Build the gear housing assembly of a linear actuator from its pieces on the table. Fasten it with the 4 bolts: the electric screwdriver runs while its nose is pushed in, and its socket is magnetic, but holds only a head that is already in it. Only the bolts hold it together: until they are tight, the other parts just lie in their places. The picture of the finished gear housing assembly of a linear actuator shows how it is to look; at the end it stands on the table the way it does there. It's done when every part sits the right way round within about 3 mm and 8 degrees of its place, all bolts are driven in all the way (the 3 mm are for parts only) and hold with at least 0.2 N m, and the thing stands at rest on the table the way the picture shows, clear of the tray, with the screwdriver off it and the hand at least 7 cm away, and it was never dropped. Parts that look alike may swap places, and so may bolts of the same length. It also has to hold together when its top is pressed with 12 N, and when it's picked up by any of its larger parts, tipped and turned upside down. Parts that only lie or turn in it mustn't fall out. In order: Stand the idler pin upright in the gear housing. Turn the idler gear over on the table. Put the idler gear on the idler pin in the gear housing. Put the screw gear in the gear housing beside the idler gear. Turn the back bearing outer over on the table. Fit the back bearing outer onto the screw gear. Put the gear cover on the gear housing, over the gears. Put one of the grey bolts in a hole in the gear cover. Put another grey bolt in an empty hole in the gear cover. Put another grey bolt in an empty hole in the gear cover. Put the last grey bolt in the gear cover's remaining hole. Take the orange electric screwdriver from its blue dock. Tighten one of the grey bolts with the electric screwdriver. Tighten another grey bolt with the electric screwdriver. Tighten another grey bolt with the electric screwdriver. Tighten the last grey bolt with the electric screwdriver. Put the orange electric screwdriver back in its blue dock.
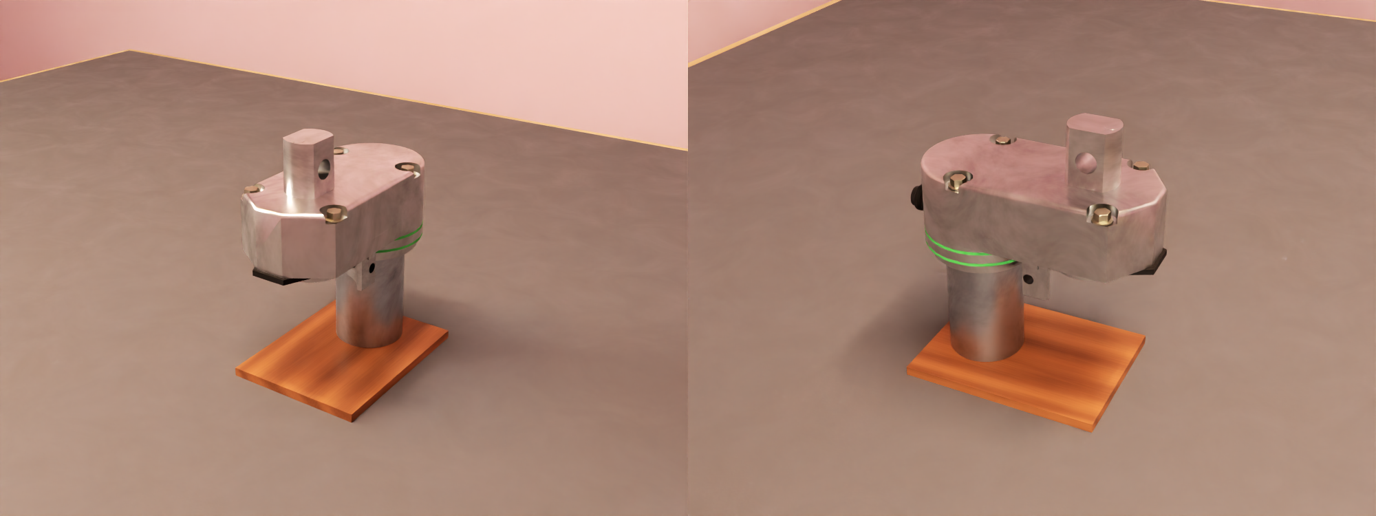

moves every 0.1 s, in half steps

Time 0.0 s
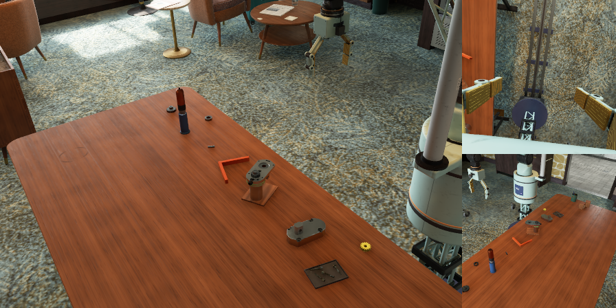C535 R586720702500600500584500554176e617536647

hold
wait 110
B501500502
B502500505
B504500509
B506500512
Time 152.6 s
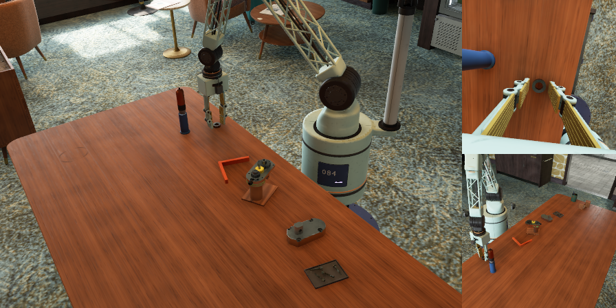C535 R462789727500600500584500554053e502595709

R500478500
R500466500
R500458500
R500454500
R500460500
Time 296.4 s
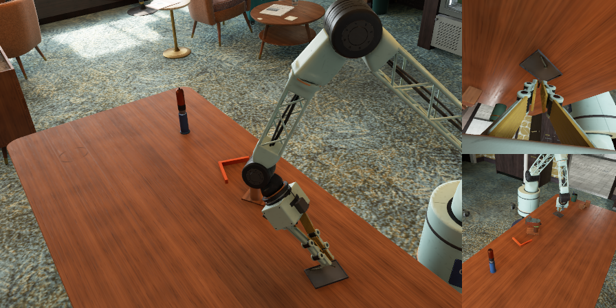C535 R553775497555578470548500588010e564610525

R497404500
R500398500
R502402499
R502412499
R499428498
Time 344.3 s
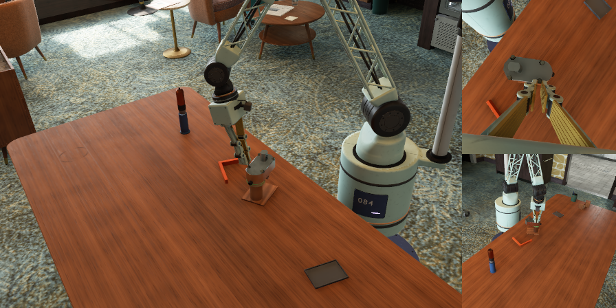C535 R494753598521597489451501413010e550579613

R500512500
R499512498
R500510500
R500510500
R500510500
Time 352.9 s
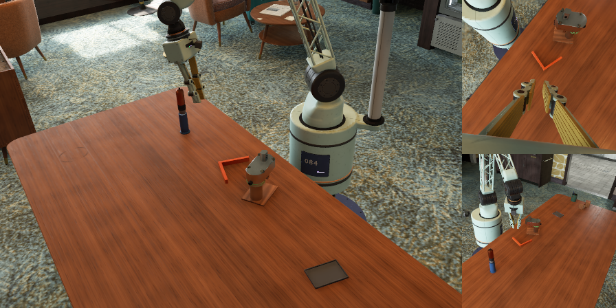C535 R449721666521597490453501412022e528570682

B458445504
B460447503
B462450503
B465454503
B469460503
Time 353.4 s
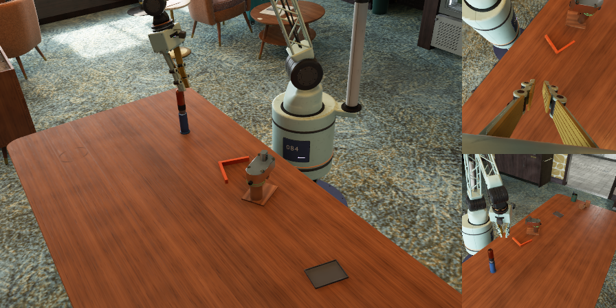C535 R432721692521597490454501411022e510570710

B473465502
B477471502
B482477501
B487483501
B493490500
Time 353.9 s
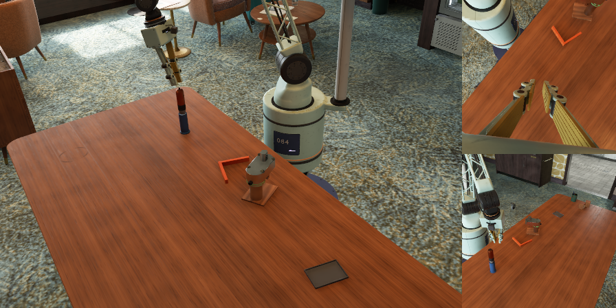C535 R424721705522597490455501411022e501570725

hold
hold
hold
hold
hold
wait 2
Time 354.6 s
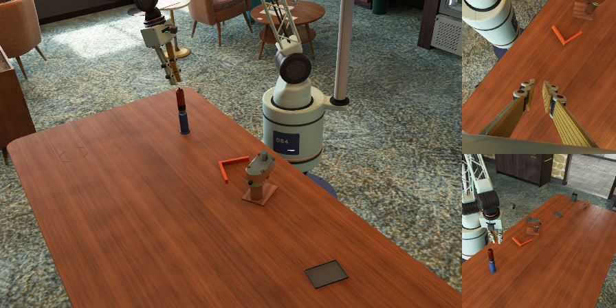C535 R424721705522597490455501411022e500570725

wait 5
R500500500500500500507
R500502503501500502500
R499502506502500503524
R501506512502500506500
R503510518504500509524
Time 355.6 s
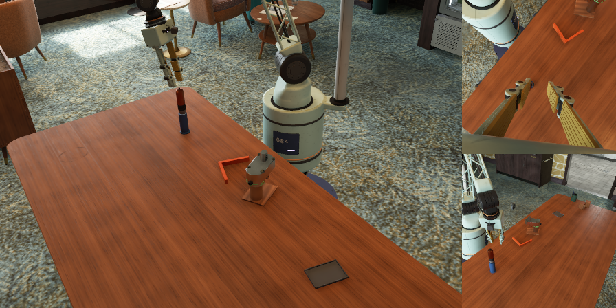C535 R423722706520598491455501411045e502570726

R504514527507500513500
R503516532507502517517
R504518537510502520500
R506518535510502520500
R504514529510500517500
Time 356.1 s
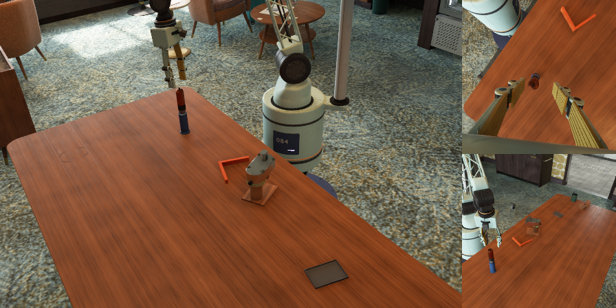C535 R425726714506600496454500411075e510567727

R501510526507500513500
R502504516506500508500
hold
hold
hold
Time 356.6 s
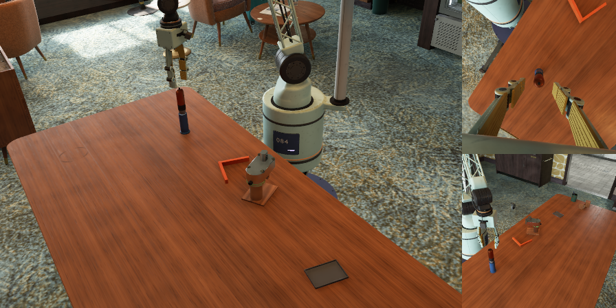C535 R425728718500600500454500411075e514566728

hold
hold
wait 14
R500502500500500500503
R500506500500500500503
R500512500500500500492
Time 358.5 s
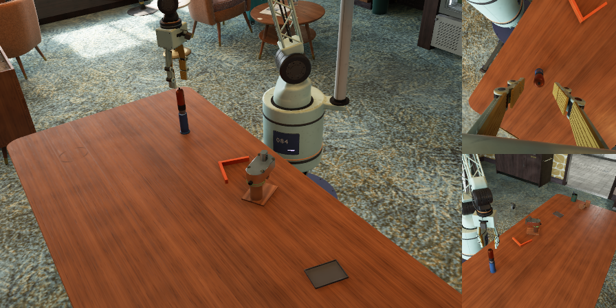C535 R425728718500600500454500411078e514566728

R500524500
R499536498500500500496
R499550498
R500560500500500500497
R500566500
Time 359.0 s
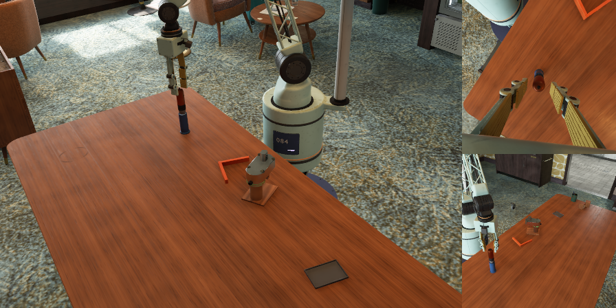C535 R425739718500600500454500411063e505568727

R499568498
R502562499
R500554500
R503542500
R500532500500500503503
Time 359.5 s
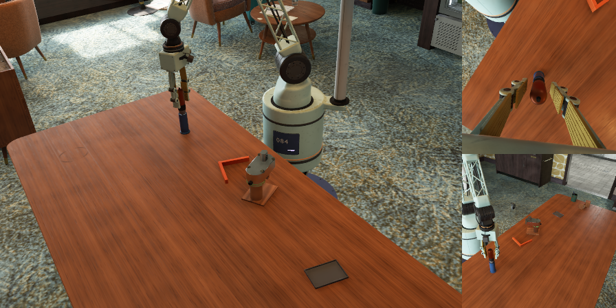C535 R425754717500600500454500411063e492573725

R500520500
R500510500500500500497
R500504500500500500500
hold
hold
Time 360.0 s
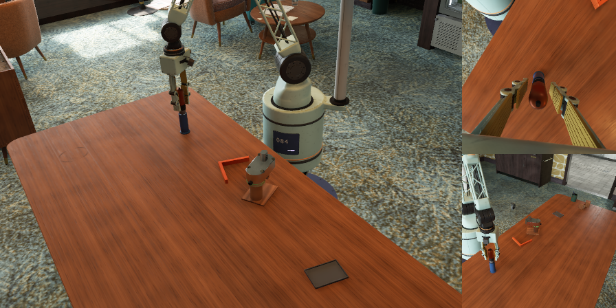C535 R425757717500600500454500411060e489574725

R500500500500500500460
R500500500500500500460
R500500500500500500460
R500500500500500500464
hold
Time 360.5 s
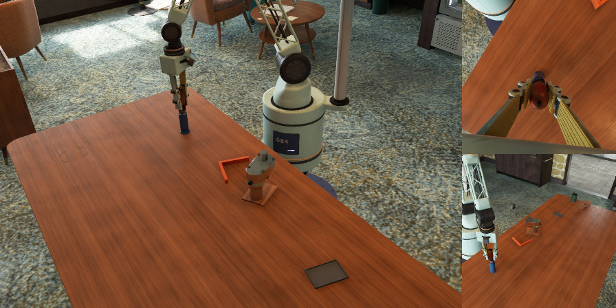C535 R425757718500600500454500411036e489574725

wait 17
R500496500
R500488500
R500476500
R500462500
R500446500
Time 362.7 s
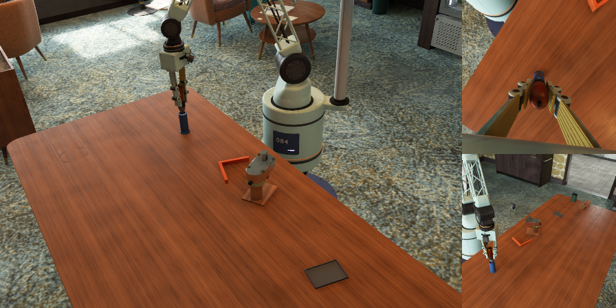C535 R425752718500600500454500411036e493572725

R501432502
R498422501
R500418500
R499422498
R500432500
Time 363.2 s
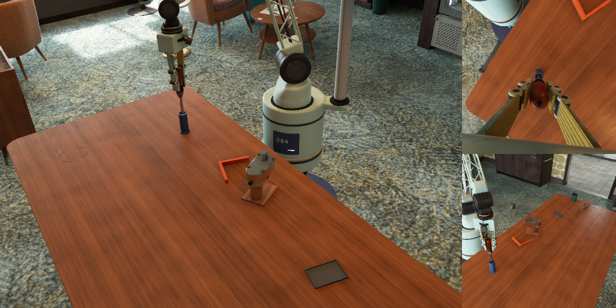C535 R425732718499600500454500411036e510567727

R497452500
R500468500
R497486500
hold
R500498500
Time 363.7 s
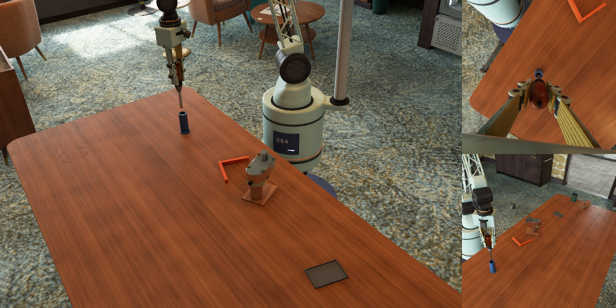C535 R425727718500600500454500411036e514566728

hold
hold
hold
B498498501
B494493505
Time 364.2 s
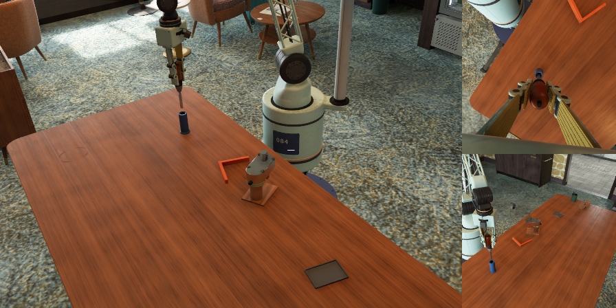C535 R425726718500600500454500411036e515566728

B488485510
B482477515
B476470520
B470463524
B465458528
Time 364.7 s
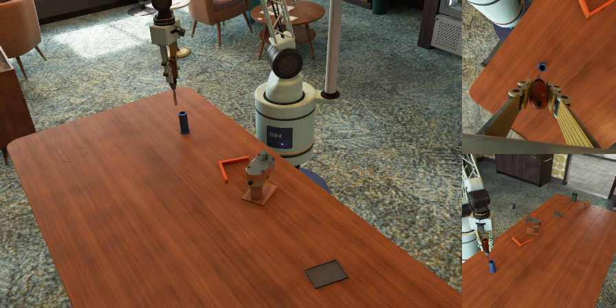C535 R416726725500600501460501408036e507566739

B460454531
B456452533
B452450535
B449450536
B447451537
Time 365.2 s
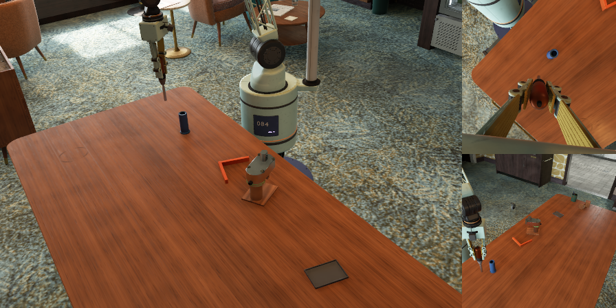C535 R403726739500600501471501404036e491566763

B447452536
B447454535
B448459534
B451463531
B456468528
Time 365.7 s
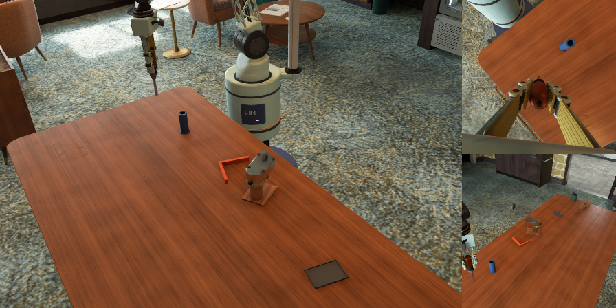C535 R390726754500600500483500401036e474566789

B462473524
B468478520
B474484516
B482489511
B491494506
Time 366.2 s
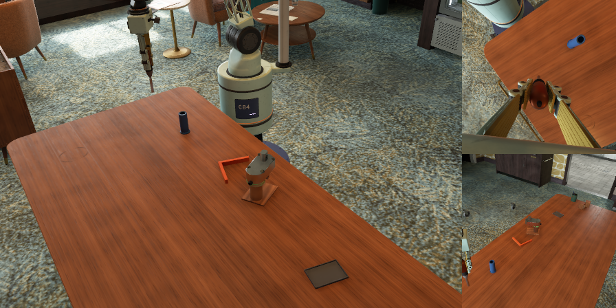C535 R385726761500600500489500401036e466566803

hold
hold
hold
hold
hold
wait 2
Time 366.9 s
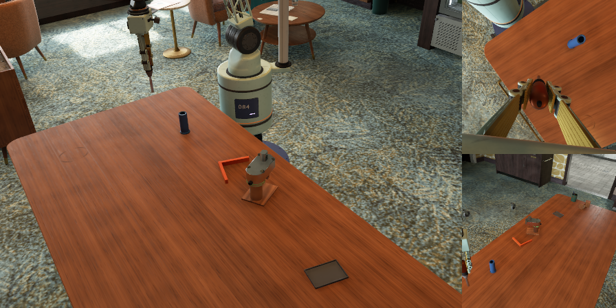C535 R385726761500600500489500401036e465566803

hold
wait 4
R504498495
R511498487
R523496474500502500500
R539494458500504500500
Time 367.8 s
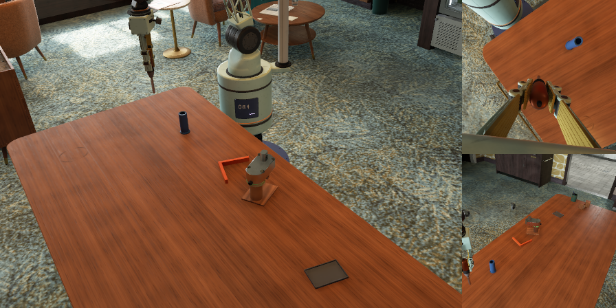C535 R388726757500600501488501401036e466566802

R551494441500506500500
R563496426499506498500
R568496417496506498500
R572494414495506496500
R572494414495506496500
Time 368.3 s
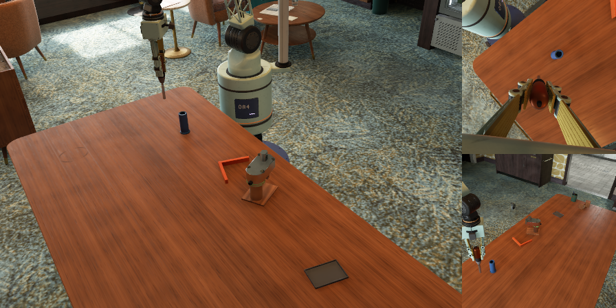C535 R405725737498600502482501402036e473565798

R570496416497506495500
R573496416497506495500
R573496416495506496500
R573496416494506495500
R571496417495506493500
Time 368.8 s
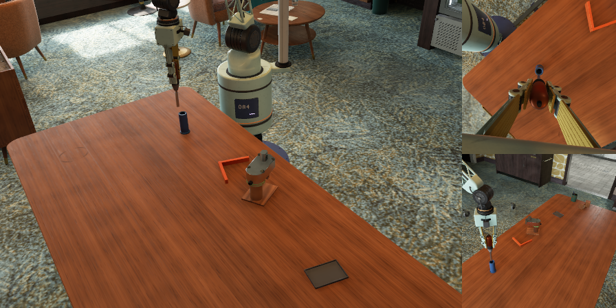C535 R423725716498600502477501403036e477566791

R572496419497506495500
R571494417495508496500
R573494416495508496500
R572494414497506495500
R572494414497506495500
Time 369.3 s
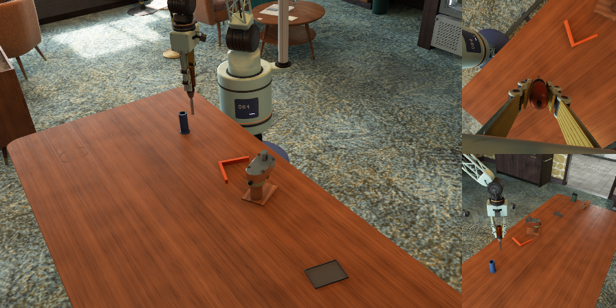C535 R442723694498600501471501404036e480567781

R570496416497506495500
R570496416497506495500
R572496414497506495500
R570494413498508497500
R570494416496508498500
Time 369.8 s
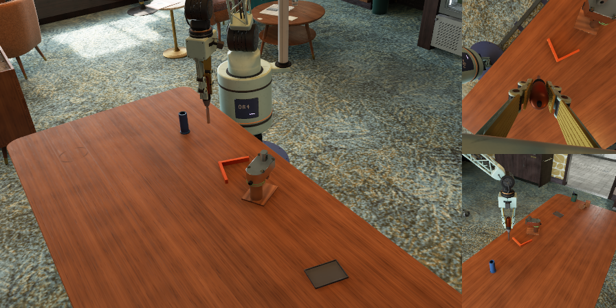C535 R460722672499600502465501406036e484571767

R570494416496506498500
R572494414495506496500
R572494414497506495500
R573496416498506497500
R573496416498506497500
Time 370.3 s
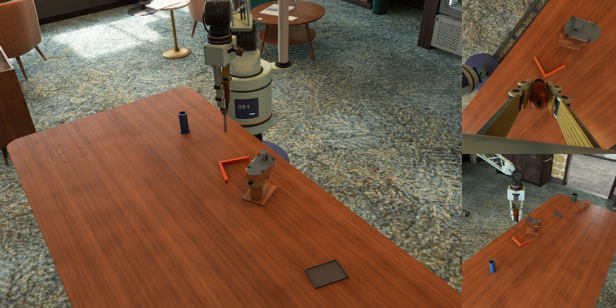C535 R479721651499600501459501409036e490577753

R572496414496506498500
R572496414496506498500
R572496414496506498500
R572496414496508498500
R570496416496508498500
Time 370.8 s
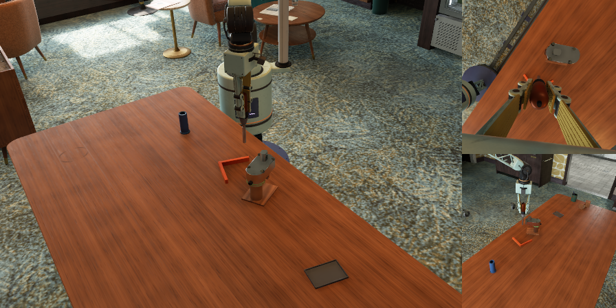C535 R497721629499600501454501411036e497585736

R566496421496506498500
R559498428498504497500
R548496444498504497500
R533498460496504498500
R520498476
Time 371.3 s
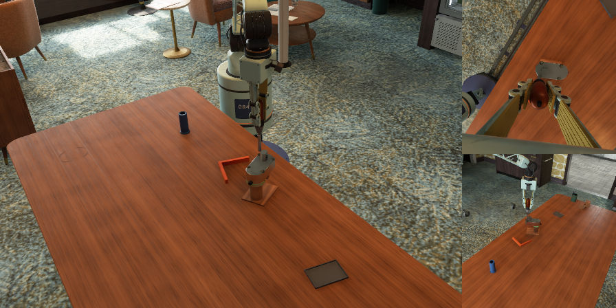C535 R510720614499600501450500413036e504593724

hold
R500496497
hold
hold
hold
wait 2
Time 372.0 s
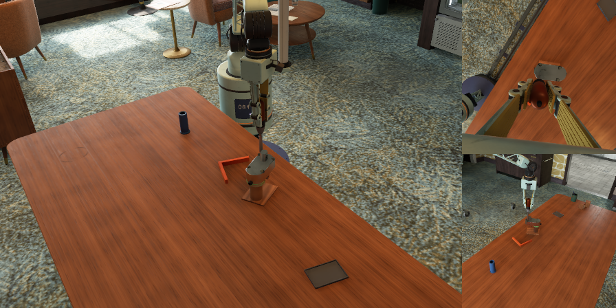C535 R510720613500600500450500413036e504594724

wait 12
R498498501
R497498502
R495500503
R493500505
R492502506
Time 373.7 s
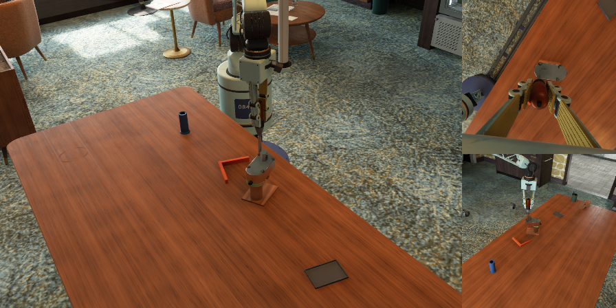C535 R509721613500600500450500413036e503593724

R493500507
R495502506
hold
R498502501
hold
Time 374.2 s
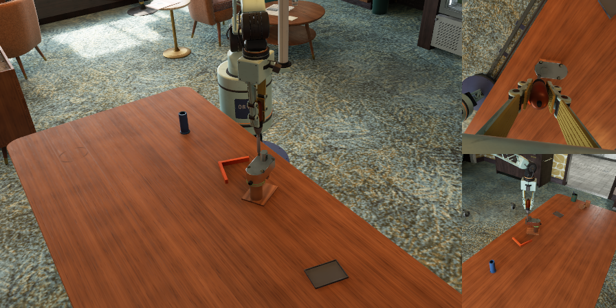C535 R508722615500600500450500413036e503593725

R499500498498500501500
hold
hold
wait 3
R500500500
R500502500
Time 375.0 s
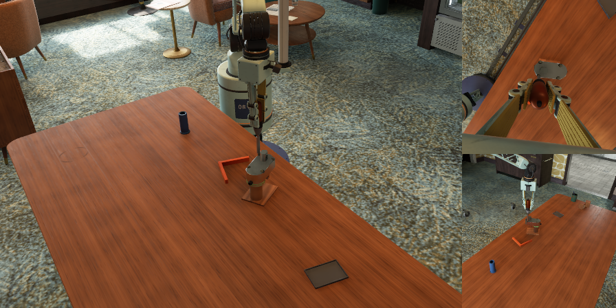C535 R508722614499600499450499413036e503593725

R500506500
R501506502
R501506502
R500508500
hold
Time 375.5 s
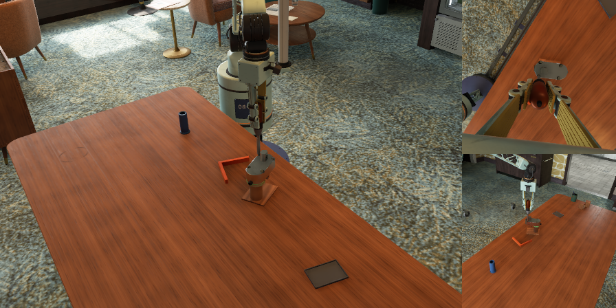C535 R508723615500600499450499413036e503593724

R500508500
hold
hold
R500506500
R500508500
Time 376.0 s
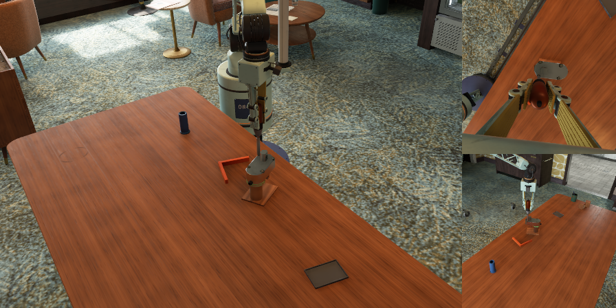C535 R508723615499600499450499413036e503593724

R500506500
R500504500
hold
R500508500
hold
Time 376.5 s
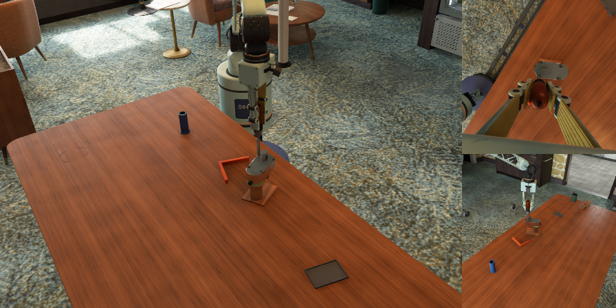C535 R508724614499600500450499413036e503594723

R500506500
hold
R500508500
hold
hold
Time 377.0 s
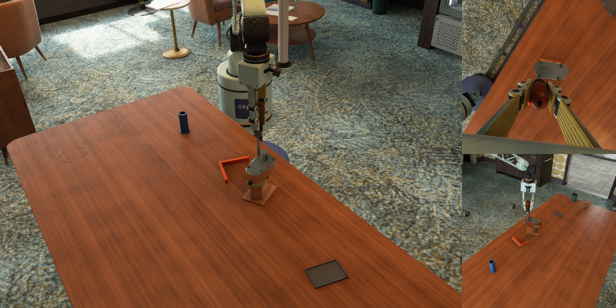C535 R508725615499600499450499413036e503594723

R500506500
R500508500
hold
hold
hold
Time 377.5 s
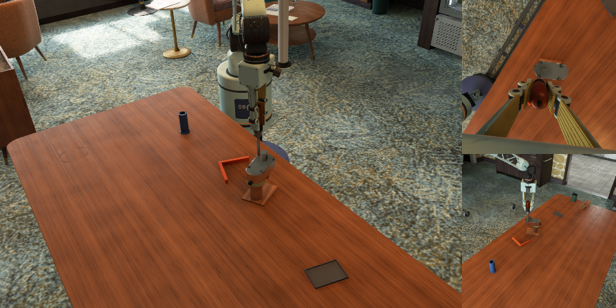C535 R508725615499600499450499413036e503594723

R500508500
hold
hold
hold
R500508500
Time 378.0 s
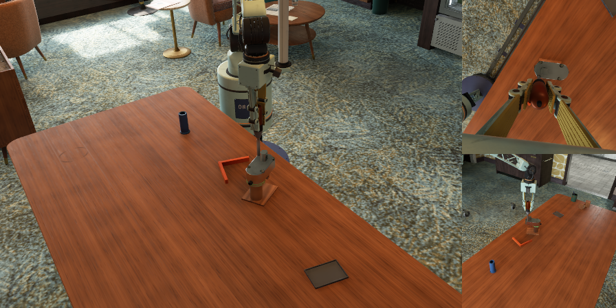C535 R508725615499600500450499413036e503594723

hold
hold
R500508500
hold
R500508500
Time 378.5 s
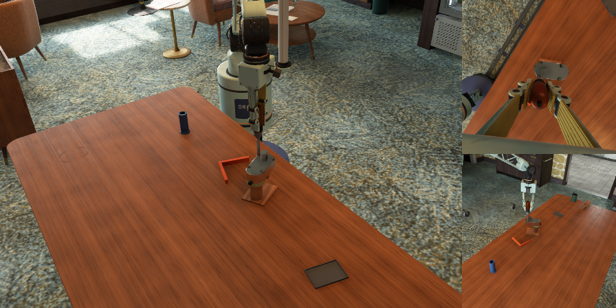C535 R508726615499600500450499413036e503594723

hold
R500508500
hold
R500508500
R500508500
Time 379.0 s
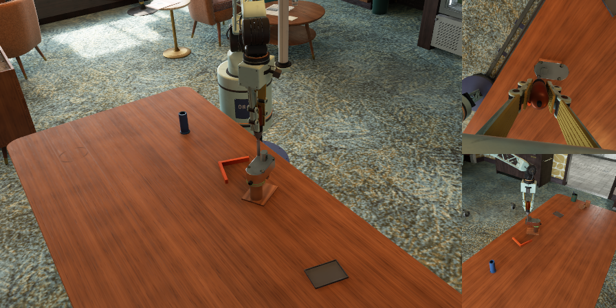C535 R508726615499600500450499413036e503594723

hold
R500508500
R500508500
hold
R500508500
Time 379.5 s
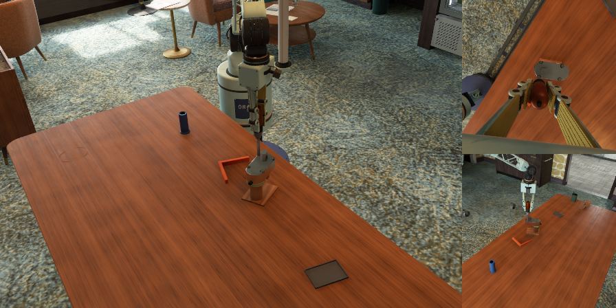C535 R508726615500600500450499413036e503594723

hold
hold
hold
hold
hold
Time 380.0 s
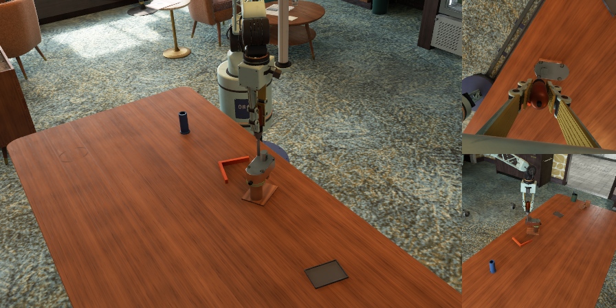C535 R508726615500600500450499413036e503594723

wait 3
R500506500
R500504500
R500498500
R499492498
R499486498
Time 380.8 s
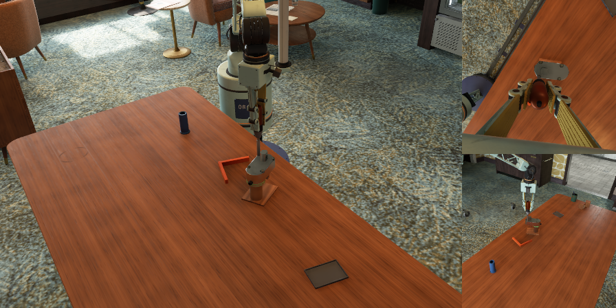C535 R508725615500600500450499413036e503594723

R500480500
R500472500
R499470498
R496476491
R492480481
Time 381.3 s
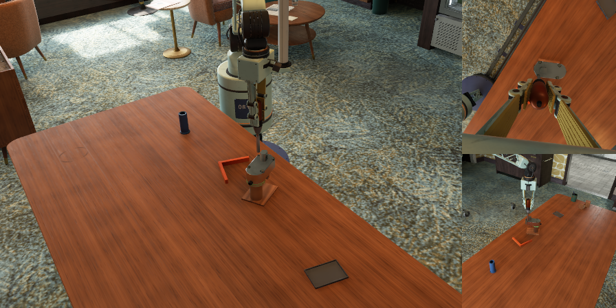C535 R508720614499600499450498413036e503592725

R484488470
R478492459
R472498451
R473502448
R475506451
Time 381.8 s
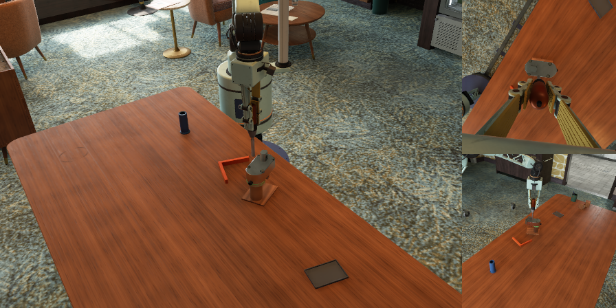C535 R502719603500600500450500413036e500599716

R479506456
R483506466
R488506477
R493506487
R497506495
